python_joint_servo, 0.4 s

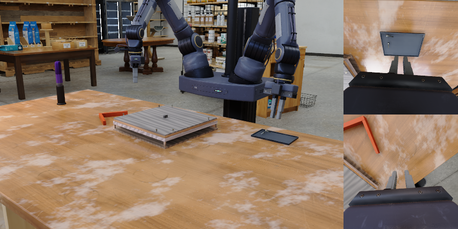R joints 1 27 -3 107 -27 46 55, 444 -250 147, 3 0 -100, -64 -77 -2, 21. L joints 22 27 -22 107 10 26 -53, 403 456 87, 22 -1 -97, 5 100 0, 13. Torso joints 506. Base. Camera 1568 932 431, -74 -62 -27, -64 76 0
right.servo_j([0.009, 0.463, -0.055, 1.876, -0.464, 0.804, 0.956])
right.gripper.move(0.021)
left.servo_j([0.381, 0.472, -0.391, 1.862, 0.169, 0.450, -0.925])
left.gripper.move(0.013)
torso.move(0.506)
base.move(0.000, 0.000, 0.000)

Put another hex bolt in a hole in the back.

left.servo_j([0.328, 0.495, -0.434, 1.883, 0.142, 0.445, -0.870])
left.gripper.move(0.031)
